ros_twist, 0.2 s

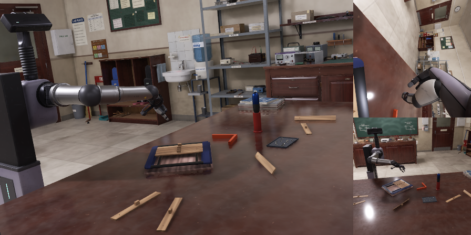R 448 -451 159, 47 -24 -85, 58 81 9, 7, tips 12 25 104, 13 54 105, 6 36 62, -8 34 55. Base. Camera -891 -1633 526, 75 63 -20, 62 -78 -11

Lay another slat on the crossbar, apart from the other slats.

twist: {linear: {x: -0.085, y: -0.142, z: -0.035}, angular: {x: 0.03, y: 0.04, z: -0.71}}
gripper: {position: 0.007}
thumb: {thumb_x: 0.000, thumb_y: 0.000, thumb_z: 0.000}
index: {index_x: 0.000, index_y: 0.000, index_z: 0.000}
middle: {middle_x: 0.000, middle_y: 0.000, middle_z: 0.000}
ring: {ring_x: 0.000, ring_y: 0.000, ring_z: 0.000}
cmd_vel: {linear: {x: 0.000, y: 0.000}, angular: {z: 0.00}}
